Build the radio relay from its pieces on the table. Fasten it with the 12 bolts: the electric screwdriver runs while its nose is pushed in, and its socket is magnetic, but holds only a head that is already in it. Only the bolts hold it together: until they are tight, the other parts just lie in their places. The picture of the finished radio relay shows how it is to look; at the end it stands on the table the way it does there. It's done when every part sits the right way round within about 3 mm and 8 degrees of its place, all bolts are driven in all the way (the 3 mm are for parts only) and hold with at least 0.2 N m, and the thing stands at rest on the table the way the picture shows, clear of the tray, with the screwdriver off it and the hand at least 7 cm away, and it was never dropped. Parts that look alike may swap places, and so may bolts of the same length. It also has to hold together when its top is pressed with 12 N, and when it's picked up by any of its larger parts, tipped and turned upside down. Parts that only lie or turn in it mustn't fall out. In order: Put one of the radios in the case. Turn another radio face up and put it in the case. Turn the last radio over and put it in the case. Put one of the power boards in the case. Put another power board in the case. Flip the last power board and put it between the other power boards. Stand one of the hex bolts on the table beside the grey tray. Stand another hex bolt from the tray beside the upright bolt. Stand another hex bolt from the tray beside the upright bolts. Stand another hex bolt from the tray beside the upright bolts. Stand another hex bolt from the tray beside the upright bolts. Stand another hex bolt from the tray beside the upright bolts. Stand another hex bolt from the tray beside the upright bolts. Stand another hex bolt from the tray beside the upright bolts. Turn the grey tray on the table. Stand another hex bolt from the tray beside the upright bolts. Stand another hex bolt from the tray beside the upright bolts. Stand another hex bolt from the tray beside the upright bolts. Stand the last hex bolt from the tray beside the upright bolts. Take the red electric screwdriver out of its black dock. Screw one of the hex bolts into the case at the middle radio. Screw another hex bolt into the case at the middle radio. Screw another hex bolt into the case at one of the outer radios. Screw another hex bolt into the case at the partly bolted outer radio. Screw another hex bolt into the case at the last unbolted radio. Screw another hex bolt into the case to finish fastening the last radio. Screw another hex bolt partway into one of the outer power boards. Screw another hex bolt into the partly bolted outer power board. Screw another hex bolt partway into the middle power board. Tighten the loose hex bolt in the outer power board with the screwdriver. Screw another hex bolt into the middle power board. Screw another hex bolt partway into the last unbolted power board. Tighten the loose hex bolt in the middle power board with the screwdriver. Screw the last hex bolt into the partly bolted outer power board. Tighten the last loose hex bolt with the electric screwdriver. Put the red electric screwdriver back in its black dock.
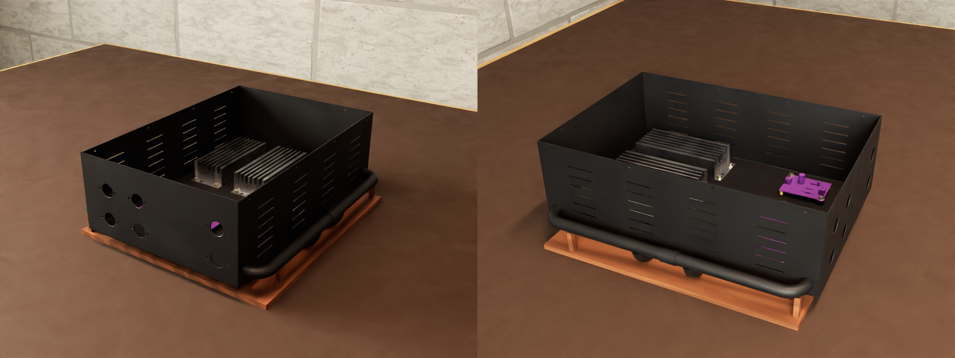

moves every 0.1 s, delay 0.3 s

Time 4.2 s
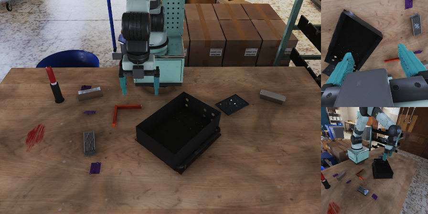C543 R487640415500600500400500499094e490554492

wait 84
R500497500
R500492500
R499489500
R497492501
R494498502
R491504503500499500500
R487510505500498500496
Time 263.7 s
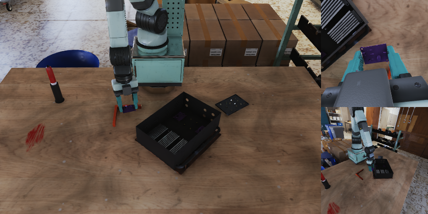C543 R473685444505598483406500467052e465557495

R556503503500489500500
R555506507500489499500
R554508511500488499500
R553509514500489500500
R549511516500490500500
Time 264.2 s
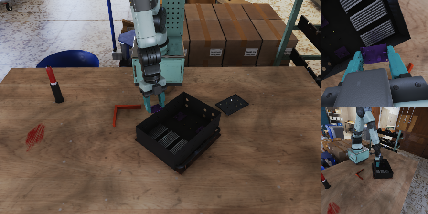C543 R498684444509599485413500450052e480556491

R547513518500490499500
R538515516500491499500
R533517513500492500500
R527520510500494500500
R523523509500495500500
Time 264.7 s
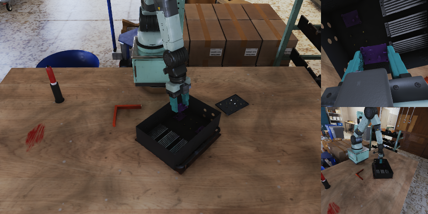C543 R526690452512598487425501433052e498558487

R515528507500497500500
R508531504500498500500
R503533501
R502533501
R501529501
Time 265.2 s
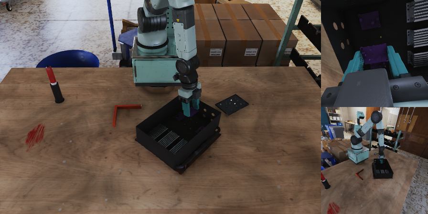C543 R538702456513598489432501427052e514565482

R500521501
R500512500
hold
hold
hold
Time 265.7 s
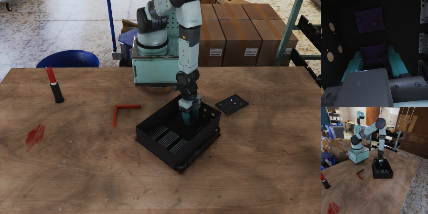C543 R539716457513598489432501427052e524577474

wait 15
R500501500
R500503500
R499505500500501500500
R500505500
R500504500
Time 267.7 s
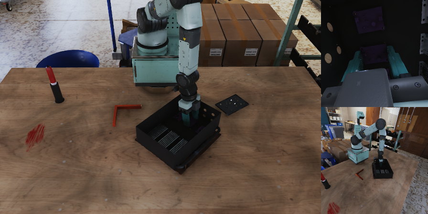C543 R538717457513598489432501427052e524578473

hold
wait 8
R501500500
hold
hold
hold
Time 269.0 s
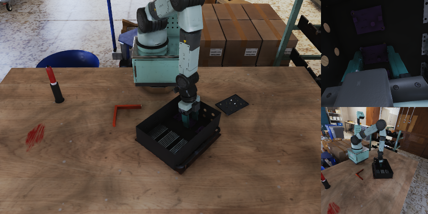C543 R538719457513598489431501427052e525580472

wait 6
R500501500
hold
hold
hold
R500501500
hold
R500501500
hold
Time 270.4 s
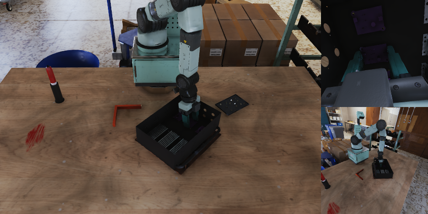C543 R539719457513598489431501427052e526580472

R500501500
hold
R500501500
hold
R500501500
hold
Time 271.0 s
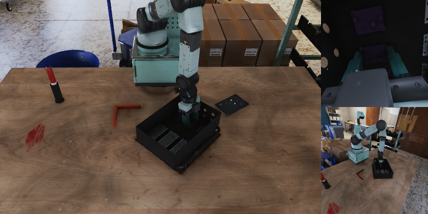C543 R539720457513598489431501427052e526581472

hold
hold
hold
hold
R500500500
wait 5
Re497500498
hold
hold
hold
R500501500
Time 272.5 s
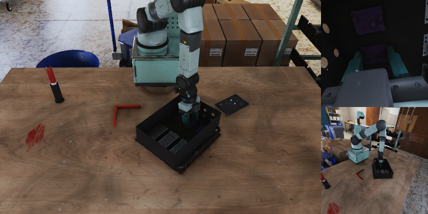C543 R539720457513598489431501427052e526581472

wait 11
R500501500500500500508
hold
hold
hold
hold
hold
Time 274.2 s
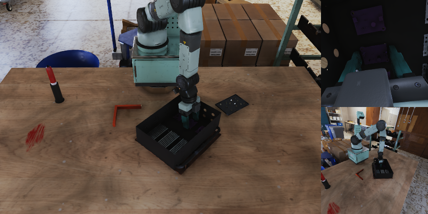C543 R539720457513598489431501427060e525581472

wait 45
R500497500
R499487502
R497475504
R495464504
R493459504
R494458505
R495462505
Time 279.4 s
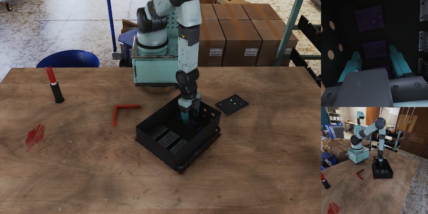C543 R538713458513598488431501427060e523576474

R496468504
R498477503500499500504
R501484503
R504489503501497501506
R507493505502495502500
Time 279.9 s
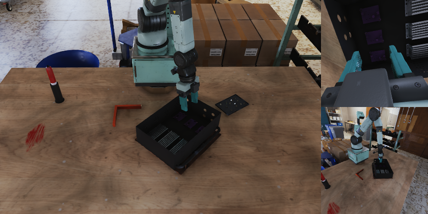C543 R535694460513598488432500427060e511560487

R511496507502493502507
R516497509503490503500
R521497511503487504509
R526497515504485506500
R529497518504483506507
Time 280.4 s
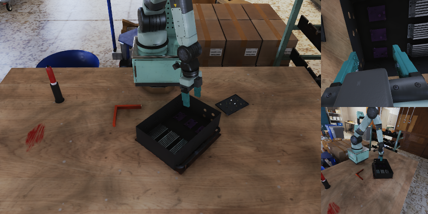C543 R538689462512599491438500422073e509556491

R529498518503482507500
R529498517503482507504
R531498518503481507500
R529499518502482507500
R530500519501482508500
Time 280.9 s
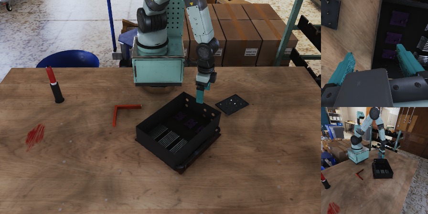C543 R552688470502600499462500407093e517558492

R530501518501481508500
R529504518501481508500
R529507518500482507500
R530512518499482507500
R529518517499482507500
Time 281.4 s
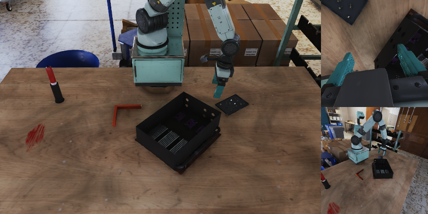C543 R567688479488599501495500400093e529562494

R529525517499481508500
R528529517498482508500
R528532517497482507500
R526532516497483506500
R522529514497485505500
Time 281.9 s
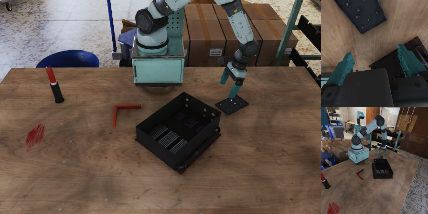C543 R582697488475597494527501404093e546572496

R518524511498488504500
R515518508498491503500
R512513506498494502500
R507507503
hold
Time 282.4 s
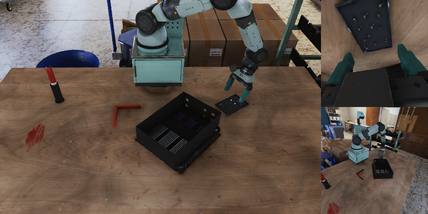C543 R594711495469593482551501414093e564589502

hold
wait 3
R500500501500499500500
hold
hold
hold
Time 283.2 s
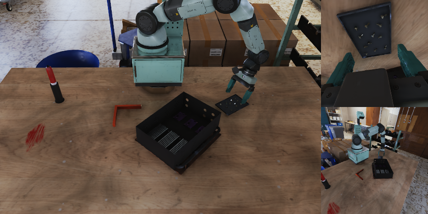C543 R596714496468593480554500416093e567593505

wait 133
R500497500
R500491500
R500487500500500500497
R500489501499501502507
R500494503498501504490
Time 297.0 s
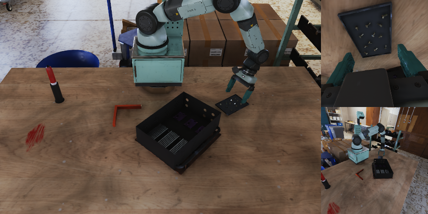C543 R596713497469593479555500417093e567593505

R501498505496501506500
R501501506495501508482
R501505508494501510500
R502507510492501512485
R503510512491501514500
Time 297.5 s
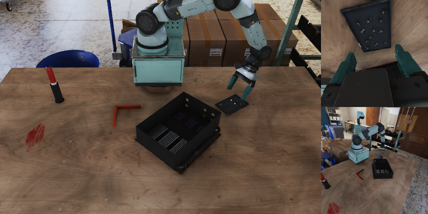C543 R596709498463590476554500416076e568591507

R503511513491501515485
R503512512491501515500
R503511511491501514491
R502509510492501512500
R501507508494501510494
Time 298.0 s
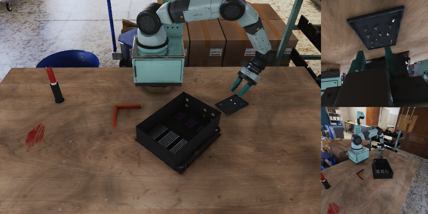C543 R598713503445577467552500415043e577605517

R501506506495501508500
R501504504497501505500
R500502502
hold
hold
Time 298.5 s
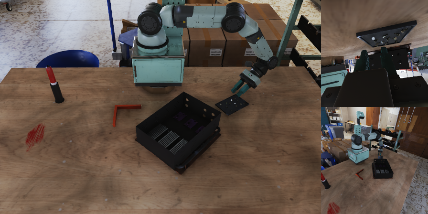C543 R599717508430558459550500414028e583624526

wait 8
R500501500500500500484
R501503498
R502505497500499500500
R502505496
R501506498
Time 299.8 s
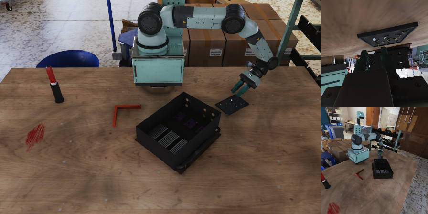C543 R599718508429558459550500413028e583626527

R500506499
R500506500
R501505500
R501504500
R500503500
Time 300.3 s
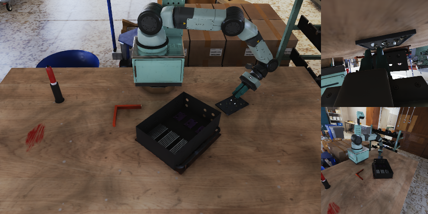C543 R599720507430558459551500414012e583629527

R500503500
R500503500
R500503500
R500502500
R500500500
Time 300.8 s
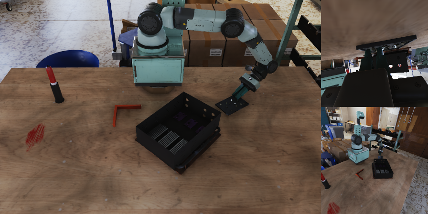C543 R600722507430558459551500414012e583631527

hold
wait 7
R499500500
hold
hold
hold
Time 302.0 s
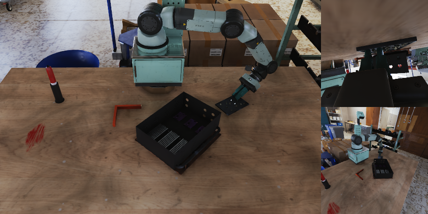C543 R600723507430558459551500414012e583631527

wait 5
R500500500500500500496
hold
R500500500500500500496
R500500500500500500497
hold
hold
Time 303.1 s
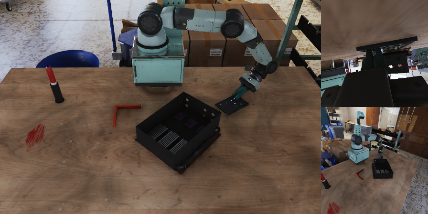C543 R599723507430558459551500414007e583631527

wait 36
R500498500
R499491500500500499500
R499487501501499498500
R499489502502498496500
R499494504504498494500
R499496505505497492500
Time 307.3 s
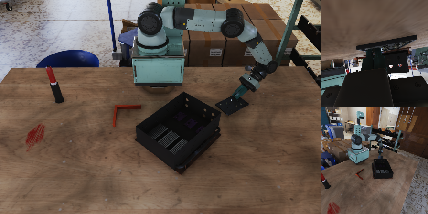C543 R599722507430558459551500414006e583629527

R498497507507497490500
R498498508508496488500
R498498508509495486500
R498499509510495486500
R498499509511495486500
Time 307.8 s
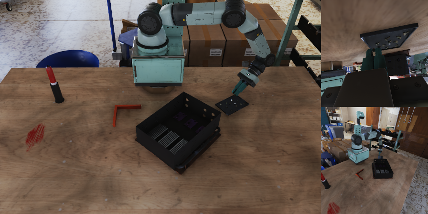C543 R598718509439569460555500416006e582616525

R498499509511495486500
R498499509512494486500
R497499510512495486500
R497500510512495486500
R497500510512495486500
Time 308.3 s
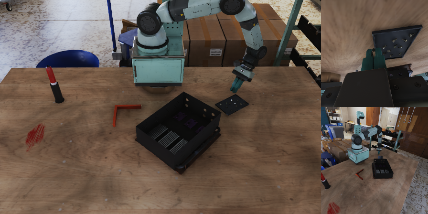C543 R597718513462587469562500422006e576599519

R497501509513494487500
R498500509513494487500
R498500509513495487500
R498500510514495488500
R498501509513495489500
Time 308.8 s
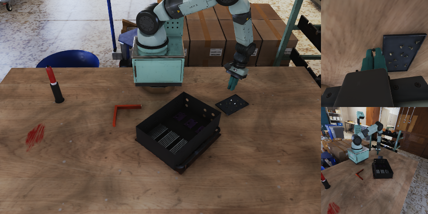C543 R596718519487598487570500428006e568588512

R498501508513495489500
R499501508512495489500
R499503507511496491500
R499504506509496493500
R498504505507497495500
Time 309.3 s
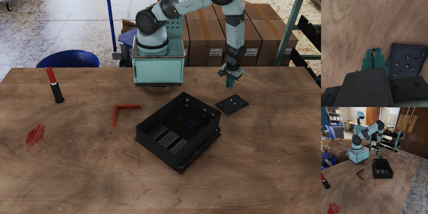C543 R595718523508599510576500435006e562585503

R498506504505498496500
R500511503503499497500
R501512501
R500508500501500500500
hold
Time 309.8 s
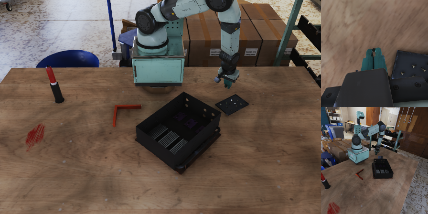C543 R594720526519595525580500440006e559588496

hold
hold
hold
hold
R500501500
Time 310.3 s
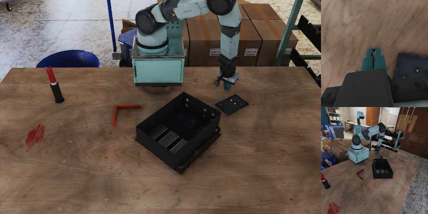C543 R594723527520594527580500440006e561591496

R501503500
R501504500
R500503500
R500503500
R500503500
R500503500
R500503500
R500500500
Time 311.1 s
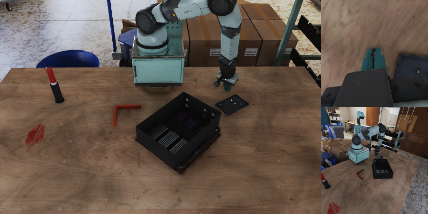C543 R594725527520594527580500440006e562592496

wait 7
R500500500500500500508
hold
hold
hold
hold
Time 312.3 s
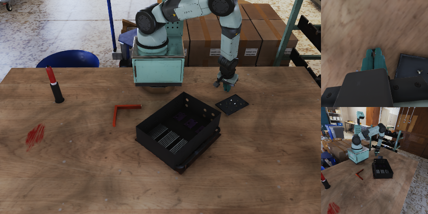C543 R594725527520594527580500440006e563592497

hold
hold
hold
hold
hold
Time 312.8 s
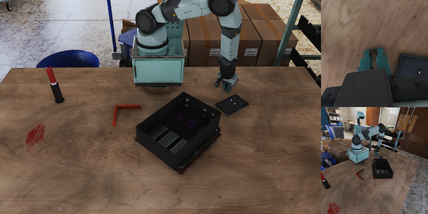C543 R594725527520594527580500440014e563592497

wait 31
R500498500
R500491499
R500484498499499501500
R500486496497498502500
R499491495495496503504
R499494494493494505500
R498496492492493506500
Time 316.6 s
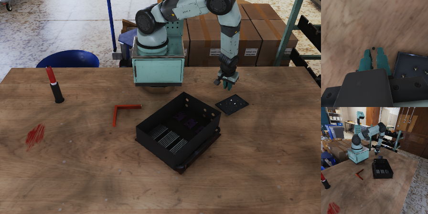C543 R594721526519595526580500441014e560590494

R497498490490492507500
R497499488488490507500
R497499487486489507500
R497499485485489507500
R497499485484489507504
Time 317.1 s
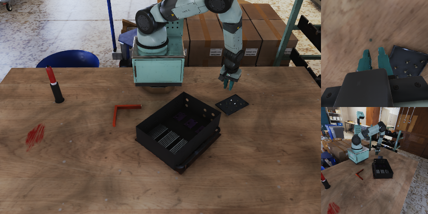C543 R593719522507599513587500450018e558588494

R498499486484489506500
R498500487484489505500
R497500487484489505500
R497500487483488504500
R497499487483489504500
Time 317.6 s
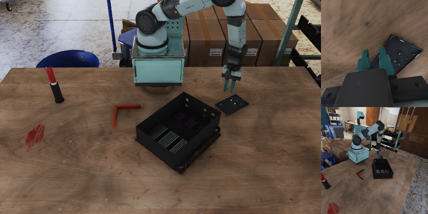C543 R592718515496599487595500468022e564586505

R497499488483489503500
R497499488483489502505
R496499488483488501500
R496499488483488501500
R497499488483489500500
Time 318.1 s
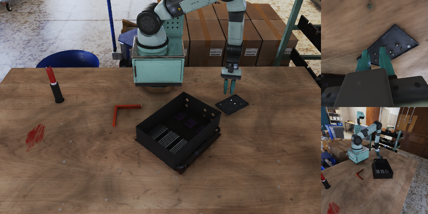C543 R590718508495591458599500488022e570587520

R497500488483489499500
R496500489483489499500
R497500490485490499500
R498500491487491498500
R499500492489493498504
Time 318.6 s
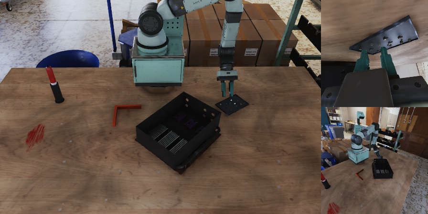C543 R589718502506574433600500508027e575592535

R499500495492494498500
R499499496494496499500
R499500498496498499497
hold
R499500500500500500500
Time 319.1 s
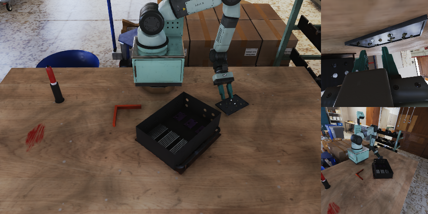C543 R588718498518560422598500522031e579601543

hold
hold
hold
hold
hold
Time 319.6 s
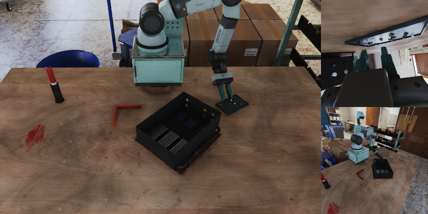C543 R588718498519558421597500523028e580602544

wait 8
R500500500500500500493
R501502500
R502504500
R502506500
R502506500500500500493
R501506500
R500505500
R500505500
R500504500
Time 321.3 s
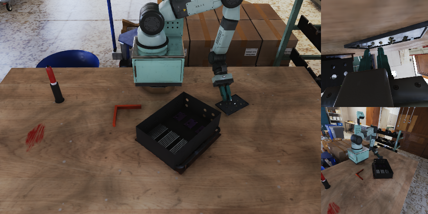C543 R588720498518558420597500523014e580604544

R500503500
R501502500500500500503
R501502500
R501502500
R500502500500500500495
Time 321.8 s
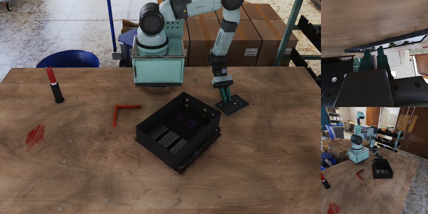C543 R588722498518558420597500523014e581607544

R500503499
R500503499
R499500500
hold
hold
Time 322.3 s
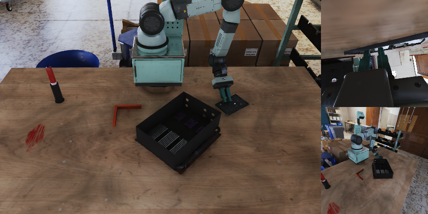C543 R589723497519558420597500523012e581608544

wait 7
R499500500
hold
hold
hold
hold
